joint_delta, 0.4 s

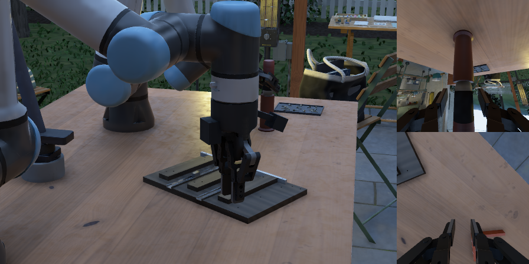R joints -2 0 119 120 90 -42, 507 -300 912, 0 0 -100, 64 -77 0, 29. L joints -5 11 152 204 130 36, 453 472 893, 45 68 -57, -83 55 0, 55. Camera 687 -1263 1324, -23 92 -31, 97 24 0

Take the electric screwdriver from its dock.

R500500500499500500500 L500500500501501500463
